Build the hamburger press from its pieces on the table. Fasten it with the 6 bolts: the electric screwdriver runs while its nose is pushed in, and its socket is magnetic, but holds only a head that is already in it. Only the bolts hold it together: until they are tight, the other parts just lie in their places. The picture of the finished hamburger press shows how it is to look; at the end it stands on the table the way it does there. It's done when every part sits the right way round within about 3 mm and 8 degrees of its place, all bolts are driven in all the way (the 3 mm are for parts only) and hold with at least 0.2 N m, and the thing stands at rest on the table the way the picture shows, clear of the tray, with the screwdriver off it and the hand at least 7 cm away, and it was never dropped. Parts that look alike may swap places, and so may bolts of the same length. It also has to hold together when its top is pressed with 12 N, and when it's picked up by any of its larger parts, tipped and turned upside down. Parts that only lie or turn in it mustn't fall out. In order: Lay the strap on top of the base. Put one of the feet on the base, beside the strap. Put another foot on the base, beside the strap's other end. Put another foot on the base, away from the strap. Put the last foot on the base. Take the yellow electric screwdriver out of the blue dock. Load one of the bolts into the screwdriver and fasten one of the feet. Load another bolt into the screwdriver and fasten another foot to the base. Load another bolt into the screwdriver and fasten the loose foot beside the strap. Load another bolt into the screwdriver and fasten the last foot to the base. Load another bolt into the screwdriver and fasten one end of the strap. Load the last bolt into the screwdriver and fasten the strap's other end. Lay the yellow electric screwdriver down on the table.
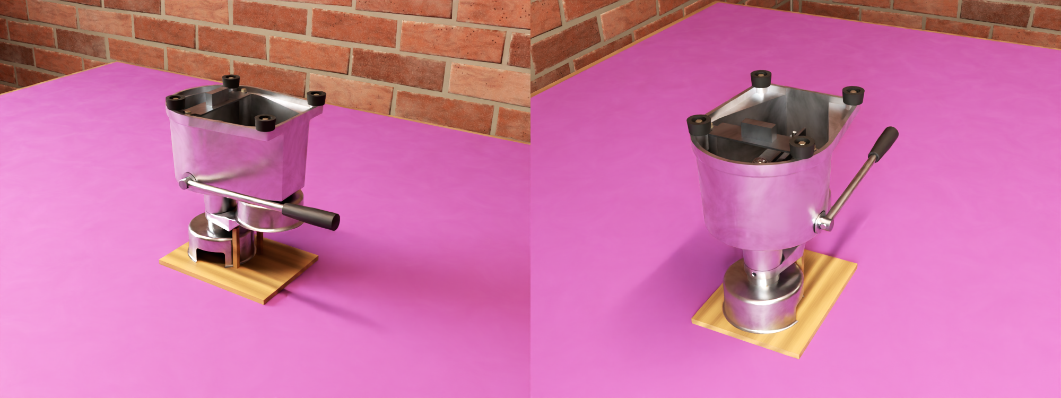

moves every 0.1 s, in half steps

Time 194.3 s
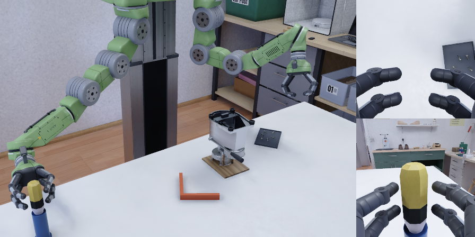C527 R400673469545507411411500455044t518470647i518530647m482530647r482470646e413642585 L624658614504589455414526544034t518525631i518475630m482475630r482525630e567644678

Rt500505500i500495500m500495500r500505500
Rt500505500i500495500m500494500r500505500
Rt500505500i500495500m500494500r500505500
Rt500505500i500495500m500494500r500505500
Rt500505500i500495500m500494500r500505500
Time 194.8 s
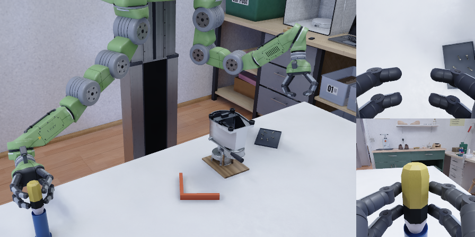C527 R400673469545507411411500455031t518477647i518524647m482523647r482476647e413642585 L624658614504589455414526544034t518525631i518475630m482475630r482525630e567644678

Rt500501500i500499500m500498500r500501500
Rt500514495i500480493m500480492r500520493
Rt500527487i500463481m500463480r500537481
Rt500535480i500453470m500452469r500548470
Rt500534481i500454471m500454470
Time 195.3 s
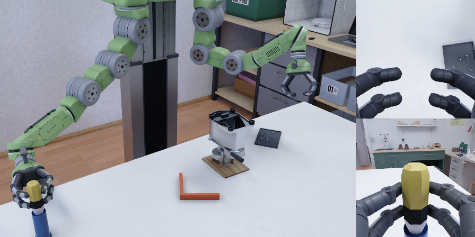C527 R400673469545507411411500455026t518479646i518522646m482521646r482478646e413642585 L624658613504589455414526544034t518525631i518475630m482475630r482525630e567644678

Rt500533482r500546472
Rr500545472
R500496504
hold
hold
hold
hold
hold
hold
hold
hold
hold
hold
hold
hold
hold
hold
hold
hold
hold
hold
Rt500532483
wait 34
R500490504e501492502 L500492504
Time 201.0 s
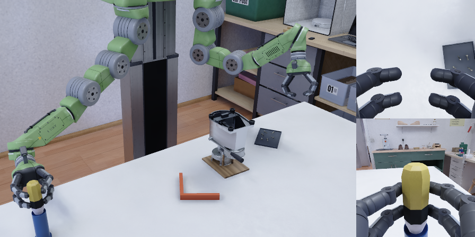C527 R400673469545506411411500455026t519479646i518522646m482521646r482478646e413642585 L624658613504589455414526544034t518525631i518475630m482475630r482525630e567644678

R500476504e501480502 L500478504
R500458504e500462500 L502462504
R500442504e500446500 L502450504e501450497
R503434505e501438497 L502442504e499442498
R502432504e501434497 L500438504e499438498
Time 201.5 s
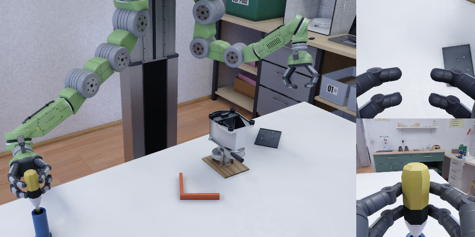C527 R400663470545507411411500455026t518479646i518522646m482521646r482479646e413632586 L624648613504589455414526544034t518525631i518475630m482475630r482525630e567634678

R502436504e501438497 L500442504e499440498
R502444504e501444497 L501446502
R502456504e501456497 L501460502
R502470504500500500500 L501474502
Ri500454471 L500490504
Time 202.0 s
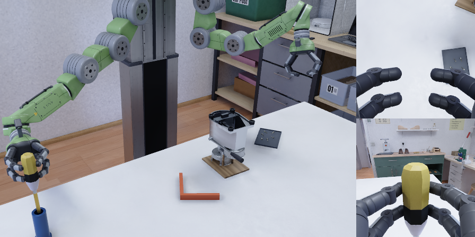C527 R400651469545507411411500455026t518479646i518522646m482521646r482479646e413620586 L624636613504589455414526544034t518525631i518475630m482475630r482525630e567622678

hold
hold
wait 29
Lt500499500i500501500m500501500r500499500
R502490504 L500508504502502499500t500495500i500505500m500505500r500495500
R502482504e504508505 L496520506504504498500
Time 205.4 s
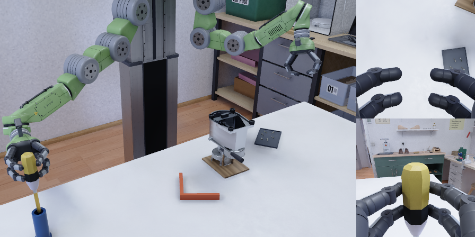C527 R400650469545507411411501455026t518479646i518522646m482521646r482479646e413620586 L623636614504590456414526545032t518524631i518476630m482476630r482524630e567622678

R503472505 L491540509506508499500t500498500i500501500m500502500r500498500
R505462506e510512511 L485560511510512498500t500499499i500503499m500503499r500497499
R515454509498496501500 L477580513516516497500t500497498i500506497m500506497r500494497
R532452512497494499500 L470592516519518498500t500494497i500511495m500510495r500490495
R551454520497490499500 L466598518521520497500t500494497m500509496r500491496
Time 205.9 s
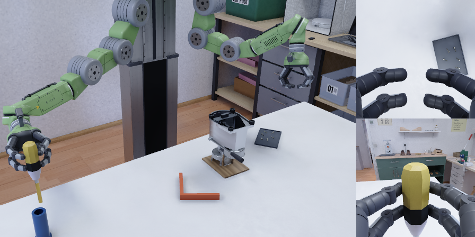C527 R403641470547507412412500453026t518479646i518522646m482521646r482479646e417623589 L618653616501594466421522557019t518518629i518484628m482483628r482517628e562630679

R571462529499486498500 L465600520522522499500t500502502i500496503m500497503r500503503
R582466535498484501500 L465598519522522499500m500493504
R592468537497482499500 L465600520523520498500r500507504
R594470540497482499500 L465600520522520496500
R594472540498482501500 L464598521521520497500i500499500
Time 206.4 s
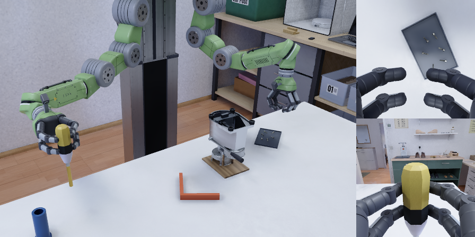C527 R425633479558506419418500442026t518479646i518522646m482521646r482479646e427629597 L609680621498599486434510574024t518520631i518480631m482480630r482519630e555641681

R592472541500482500500 L467588520519520498500
R594470540499482498500 L471578518517518499500
R594470540499482498500 L477558513513512499500
R594470540497482499500 L485540509508508498500
R592470541498482501500 L492520506
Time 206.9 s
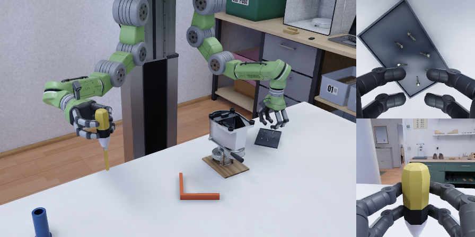C527 R449626489569506428428500431026t518479646i518522646m482521646r482479646e437632605 L602699625499600500445500583024t518520631i518480631m482480630r482520630e551647682

R594472540500482500500 L498506505500502500500
R594470540499482498500
R592472541499484498500
R592472541500484500500
R592470541500484500500
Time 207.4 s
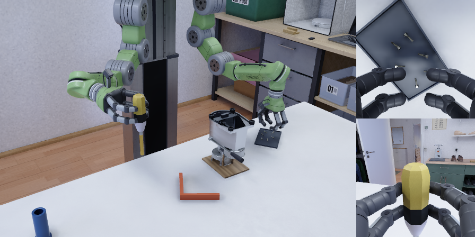C527 R474620499578506438438500422026t518479646i518522646m482521646r482479646e444633611 L602699625499600500446499584024t518520631i518480631m482480630r482520630e551647682

R592468541498484501500
R590470542500484500500 L499500503
R590472542500484500500
R590472542500484500500t500532484
R592470541500484500500i500454470
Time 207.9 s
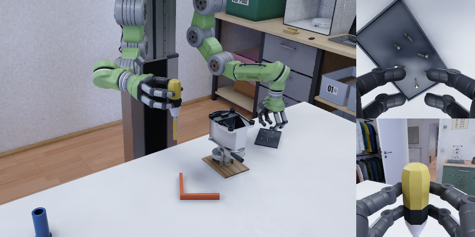C527 R498613509586506449449500414026t518479646i518522646m482521646r482479646e451633615 L601700625499600500446499584024t518520631i518480631m482480630r482520630e550647683

R592470541500484500500
R585472540500484500500
R572478537500486500500
R555482528500490500500i500454471
R536484521500494500500
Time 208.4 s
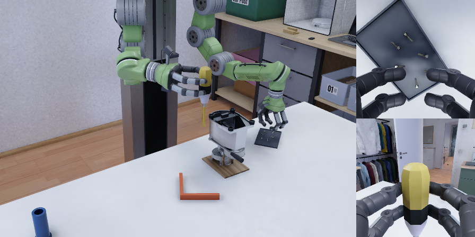C527 R519607519591507460460500409026t518479646i518522646m482521646r482478646e456631616 L602700625499600500446499584024t518520631i518480631m482480630r482520630e550647683

R517490512
R505494506
hold
hold
R499498503
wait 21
Lt500495500i500504500m500503500r500496500
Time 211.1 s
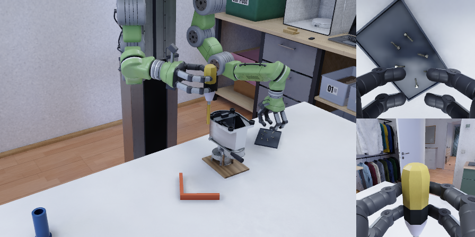C527 R521606520592507461461500408026t518479646i518522646m482521646r482478646e456631616 L601700625499600500446499584024t518520631i518480631m482480630r482520630e550647683

Lt500494500i500505500m500505500r500495500
Li500505500
Lt500497500i500504500m500505500r500496500
Lt500501499i500502499m500501499r500498499
Lt500499498i500505498m500505498r500495498
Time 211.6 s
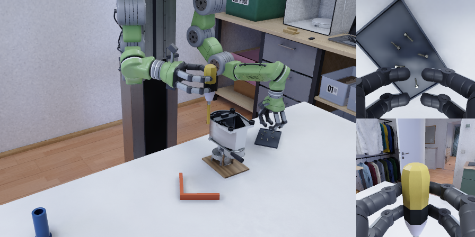C527 R521606520592507461461500408026t518479646i518522646m482521646r482478646e456631616 L601700625499600500446499584013t518514631i518486630m482486630r482514630e550647683

Lt500495497i500509496m500508496r500491496
Lt500494497i500510495m500509496r500490495
Lt500494498i500508496m500508497
Lt500502503i500494504m500495504r500506504
L501500502500498500500m500494504r500507504
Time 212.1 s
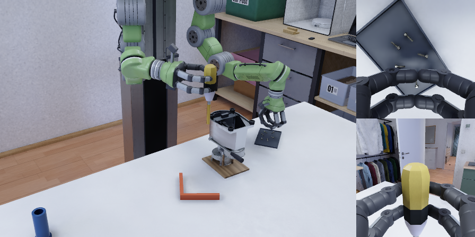C527 R521606520592507461461500408026t518479646i518522646m482521646r482478646e456631616 L601700625499600500446499584000t518509628i518494627m482493627r482507627e550647683

L500508500499492503500i500493504
L500518500495484504500i500497501
L500528500493478508500
L501532502493476508500
L500528500494482507500
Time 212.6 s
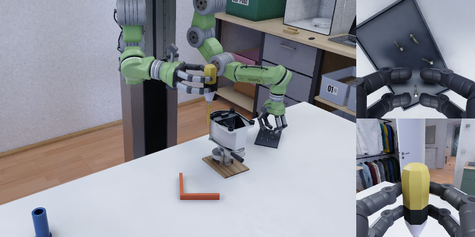C527 R521606520592507461461500408026t518479646i518522646m482521646r482478646e456631616 L602705625494600496434499575009t518513631i518487631m482487630r482513630e551648683

L500522500
L499516503498496501500
L499510503
hold
hold
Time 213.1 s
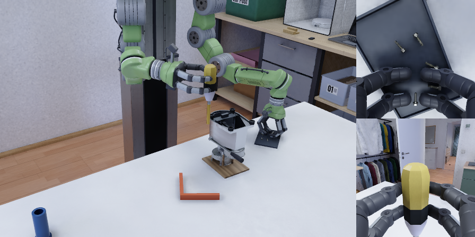C527 R521606520592507461461500408026t518479646i518522646m482521646r482478646e456631616 L602709624493600494430499572010t518513631i518487631m482487630r482513630e551649683

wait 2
Lr500501501
Lt500498500i500502500m500502501r500498501
Lt500497499i500503499m500502500r500498500
Lt500496498i500504498m500504498r500496498
Lt500497498i500504498
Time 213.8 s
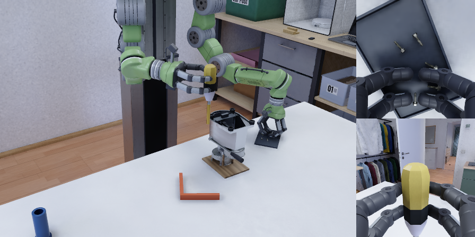C527 R521606520592507461461500408026t518479646i518522646m482521646r482478646e456631616 L602709624493600494431499572005t518510630i518490630m482489630r482511630e551649683

Lt500498499m500502499r500498499
Lm500502500r500498500
L498498501t500499500i500501500
Lt500499500i500501500
Lt500498500i500502500m500501500r500499500
Lm500501500r500498500
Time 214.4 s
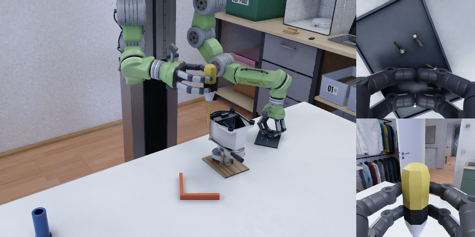C527 R521606520592507461461500408026t518479646i518522646m482521646r482478646e456631616 L601709624493600494431499572000t518507629i518493629m482492629r482508629e551649683

Lr500499500
Lm500502500r500498500
Lt500498499i500502499
Lr500498499
Lm500502499r500498499
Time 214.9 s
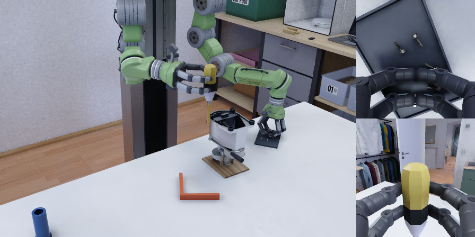C527 R521606520592507461461500408026t518479646i518522646m482521646r482478646e456631616 L602709624493600494431499572000t518506629i518493629m482493629r482507629e551649683

Lt500498500
hold
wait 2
Lt500499499i500503499
hold
L499496503t500497497i500506497m500505497r500495497
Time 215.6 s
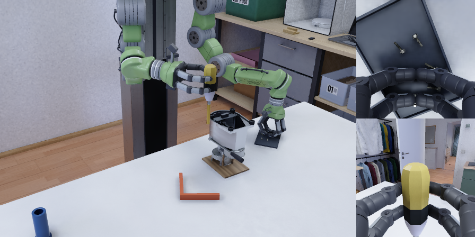C527 R521606520592507461461500408026t518479646i518522646m482521646r482478646e456631616 L601709624493600494431499572000t518506630i518493629m482493629r482507629e551649683

L499490503t500495497i500508496m500508496r500492496
L501484502i500508495m500508495r500492495
L501480502t500495497m500509495
L499478503t500495497i500508496
L499480503
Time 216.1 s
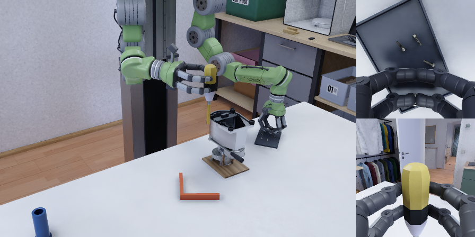C527 R521606520592507461461500408026t518479646i518522646m482521646r482478646e456631616 L601705624493600494431500572000t518506629i518494629m482493629r482507629e551648683

L500484500r500491495
hold
L499498503
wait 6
Rr501545472
Rr501545472
Rm501454471r501545472
Rm501454471r501545472
Rm501454471r501545472
Rm501454471r501545472
Rm501454471r501545472
Rm501454471r501545472
Rm501454471r501545472
Rm501454471r501545472
Rm501454471r501545472
Rm501454471r501545472
Rm501454471r501545472
Rm501454471r501545472
Rm501454471r501545472
Rm501454471r501545472
Rm501454471r501545472
Rm501454471r501545472
Rm501454471r501545472
Rm501454471r501545472
Rm501454471r501545472
Rm501454471r501545472
R502498504m501454471r501545472 L500498500499502498500
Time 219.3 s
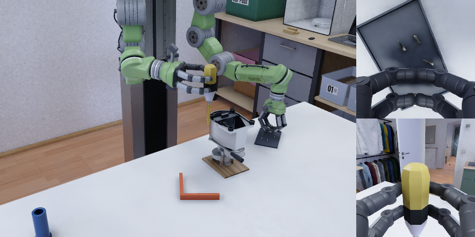C527 R521606520592507461461500408026t518479646i518522646m482521646r482479646e456631616 L602704624493600494431499572000t518506629i518494629m482493630r482507630e551647683

R511498510500498500500m501454471r501545472 L500494496495508498500
R524500520m501454471r501545472 L500490491490514498500
R542500529500496500500m501454471r501545472 L501484484484524494500
R558502539501494502500m501454471r501545472 L502480477479532492500
R571504549501494502500m501454471r501545472 L502474471473540488500
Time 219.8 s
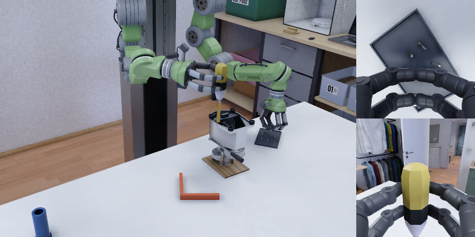C527 R532607526593508464464500407026t518479646i518522646m482521646r482479646e458632618 L602700619496598482447513584000t518506629i518494629m482493630r482507630e550649685

R578506554501494502500m501454471r501545472 L502468466469546486500
R581506557501492502500i501454470m501454471r501545472 L501468464468548484500
R581508557501492502500m501454471r501545472 L501468464468546484500
R581506557501494502500m501454471r501545472 L501470464467546482500
R580506558501494502500m501454471r501545472 L501472464467546480500
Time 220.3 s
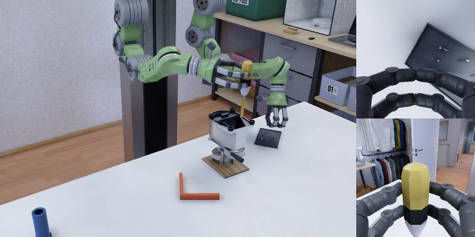C527 R554610540595510469469501405026t518479646i518522646m482521646r482479646e463633624 L602692609497590457489543590000t518506629i518494629m482493630r482507630e548651687

R578506563501494502500m501454471r501545472 L499472465467544480500
R575506567m501454471r501545472e517512514 L497472466466544478500
R574506569500496500500m501454471r501545472 L496474467465544477500e500516504
R572506570500498500500m501454471r501545472 L495476469465542477500
R570504571499500498500m501454471r501545472 L494474468465540477500
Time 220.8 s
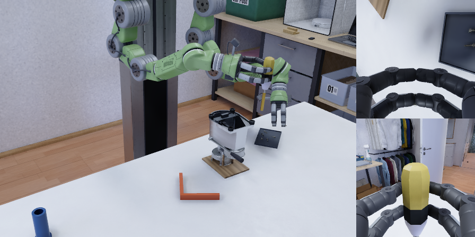C527 R574612558595511472472501404026t518479646i518522646m482521646r482479646e466634629 L602685599491574433533565568000t518506629i518494629m482493630r482507630e548655689

R566512571498502496500m501454471r501545472 L490478469464538475500
R558510563497504495500m501454471r501545472 L488474470461538474500
R547508553m501454471r501545472 L487474473461536472500
R532506540498502496500m501454471r501545472 L487474471460534470500
R519502527498500496500i501454471m501454471r501545472 L487474471462532469500
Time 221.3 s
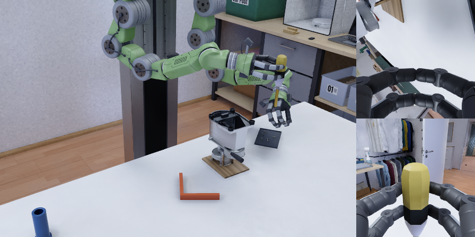C527 R587615571595507469469500405026t518479646i518522646m482521646r482479646e468635633 L599678591482551416566569528000t518506629i518494629m482493630r482507630e549658689

Ri501454471m501454471r501545472 L483474473461532467500
R499498503m501454471r501545472 L482474471461532467500
Rm501454471r501545472 L481476469462530465500
Rm501454471r501545472 L480478467462528465500
Rm501454471r501545472 L479480468462528465500
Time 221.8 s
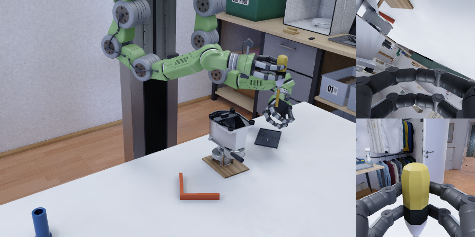C527 R588615572595507470469500405026t518479646i518522646m482521646r482479646e468635634 L594672582470528409587548486000t518506629i518494629m482493630r482507630e552659687

Rm501454471r501545472 L479478468460530466500
Rm501454471r501545472 L479476468460528466500
Rm501454471r501545472 L480476467462526465500
Rm501454471r501545472 L482478471465522468500
Rm501454471r501545472 L485480476470518474500
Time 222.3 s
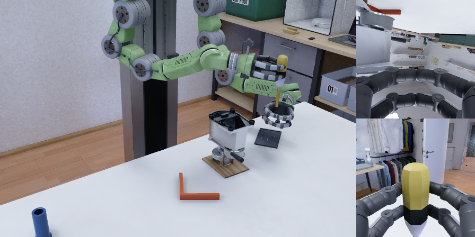C527 R588615572595507470469500405026t518479646i518522646m482521646r482479646e468635634 L589666574454509412589510455000t518506629i518494629m482493630r482507630e559658679

R497496503m501454471r501545472 L488486484479512483500
Rm501454471r501545472 L491490491487506491500
Rm501454471r501545472 L494494496493502494500
Rm501454471r501545472
Rm501454471r501545472
Rm501454471r501545472
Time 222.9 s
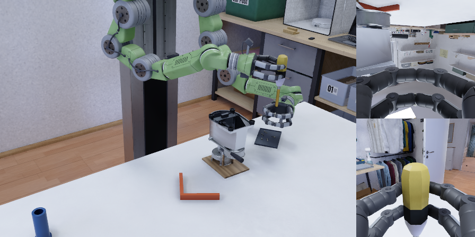C527 R588615572595507470470500405026t518479646i518522646m482521646r482479646e468635634 L588665572451504413587500451000t518506629i518494629m482493630r482507630e561657677

Rm501454471r501545472
Rm501454471r501545472
Rm501454471r501545472
Rm501454471r501545472
Rm501454471r501545472
Rm501454471r501545472
Rm501454471r501545472
Rm501454471r501545472
Ri501454471m501454471r501545472
Ri501454471m501454471r501545472
R496498502500502500500i501454471m501454471r501545472
R498498501500508500500i501454471m501454471r501545472 L498498501500494500500
R498500501500514500500i501454471m501454471r501545472e501502506 L496498502500488500500
R497500503500520500500i501454471m501454471r501545472 L495498504500478500500
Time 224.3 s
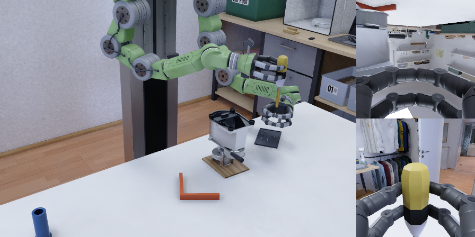C527 R588615572593507463463500407026t518479646i518522646m482521646r482479646e468635634 L588665571456505410590501456000t518506629i518494629m482493630r482507630e559658678

R495498504500526500500i501454471m501454471r501545472e502508510 L495498504500472500500
R495496504499524498500i501454471m501454471r501545472 L496498502500476500500e462510528
R497498503499520498500i501454471m501454471r501545472e507512506 L496498502500482500500
Ri501454471m501454471r501545472 Le485498511
R498502501i501454471m501454471r501545472 L498502501500496500500
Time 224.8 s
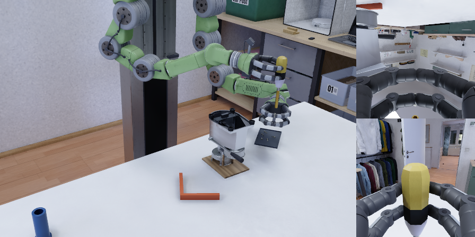C527 R588615572586507449449500414026t518479646i518522646m482521646r482479646e469637637 L588665572471505404596501471000t518506629i518494629m482493630r482507630e551662684

Ri501454471m501454471r501545472
Ri501454471m501454471r501545472
Ri501454471m501454471r501545472
Ri501454471m501454471r501545472
Ri501454471m501454471r501545472
Ri501454471m501454471r501545472
Ri501454471m501454471r501545472
Ri501454471m501454471r501545472
Ri501454471m501454471r501545472
Ri501454471m501454471r501545472
Ri501454471m501454471r501545472
Ri501454471m501454471r501545472
Ri501454471m501454471r501545472
Ri501454471m501454471r501545472
Ri501454471m501454471r501545472
Ri501454471m501454471r501545472
Ri501454471m501454471r501545472
R498500501i501454471m501454471r501545472
R498508501i501454471m501454471r501545472
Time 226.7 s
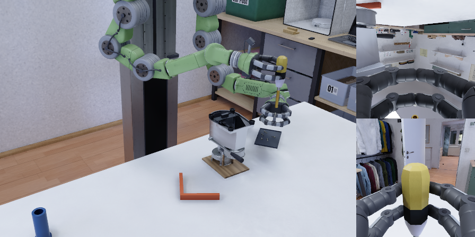C527 R588616572586506449449500414026t518479646i518522646m482521646r482479646e468636637 L588665571471505404596500471000t518506629i518494629m482493630r482507630e551661684

R496516502i501454471m501454471r501545472
R496518500i501454471m501454471r501545472
R497514499500498500500i501454471m501454471r501545472
R498506501i501454471m501454471r501545472
R496502502i501454471m501454471r501545472
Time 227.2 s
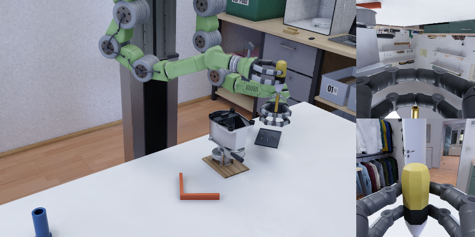C527 R587620572586507450450500414026t518479646i518522646m482521646r482479646e468638637 L588665571471505404596500471000t518506629i518494629m482493630r482507630e551661684

R497500503i501454471m501454471r501545472
Ri501454471m501454471r501545472
Ri501454471m501454471r501545472
Ri501454471m501454471r501545472
Ri501454471m501454471r501545472
Ri501454471m501454471r501545472
Ri501454471m501454471r501545472
Ri501454471m501454471r501545472
Ri501454471m501454471r501545472
R498500501i501454471m501454471r501545472
R498506501i501454471m501454471r501545472
R496510502i501454471m501454471r501545472
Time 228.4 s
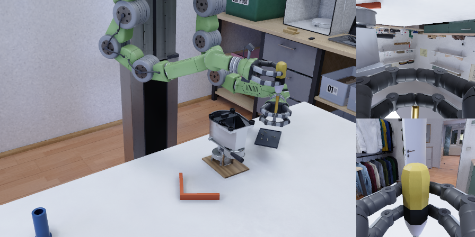C527 R588621572586507450450500414026t518479646i518522646m482521646r482479646e467638637 L588665571471505404596500471000t518506629i518494629m482493630r482507630e551661684

R496508502i501454471m501454471r501545472
R498504501i501454471m501454471r501545472
R500504500i501454471m501454471r501545472
R500502500i501454471m501454471r501545472
R501500502i501454471m501454471r501545472
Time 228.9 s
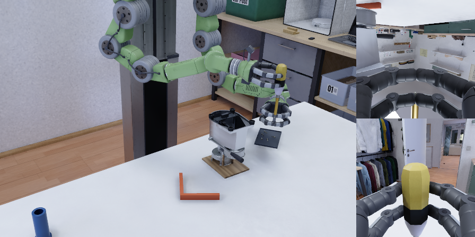C527 R588623571586507450450500414026t518479646i518522646m482521646r482479646e467638637 L588665571471505404596501471000t518506629i518494629m482493630r482507630e551661684

R500498504i501454470m501454471r501545472
R498498505i501454470m501454471r501545472
R496498506i501454471m501454471r501545472
R495498504i501454471m501454471r501545472
R495498503i501454471m501454471r501545472
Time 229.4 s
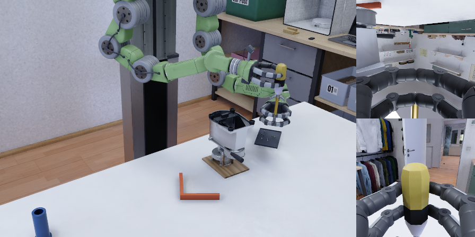C527 R588623572586507450450500414026t518479646i518521646m482521646r482479646e467639637 L588665572471505404596500471000t518506629i518494629m482493630r482507630e551661684

R494498501i501454471m501454471r501545472
R493498499i501454471m501454471r501545472 Lr500492495
R495498498i501454471m501454471r501545472
Ri501454471m501454471r501545472
R499498498i501454471m501454471r501545472
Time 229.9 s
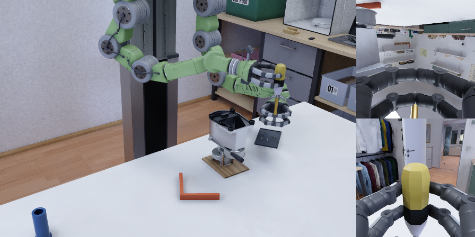C527 R587622572586506450450500414026t519479646i518522646m482521646r482479646e467639637 L588665571471505404596500471000t518506629i518494629m482493630r482507630e551661684

Ri501454470m501454471r501545472
R500498500i501454470m501454471r501545472
R501498502i501454470m501454471r501545472
R502498504i501454470m501454471r501545472
R500498504i501454470m501454471r501545472
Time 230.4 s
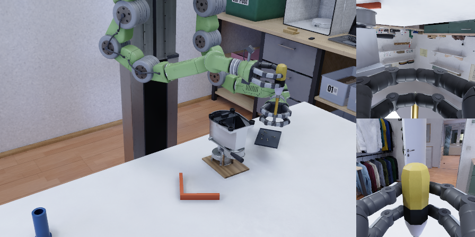C527 R588623571586507450450500414026t518479646i518522646m482521646r482479645e467638637 L588665571471505404596500471000t518506629i518494629m482493630r482507630e551661684

R497498503i501454470m501454471r501545472
R495500503500492500500i501454470m501454471r501545472
R495502498500478500500i501454470m501454471r501545472
R495500498i501454471m501454471r501545472
R496498502500504500500i501454471m501454471r501545472
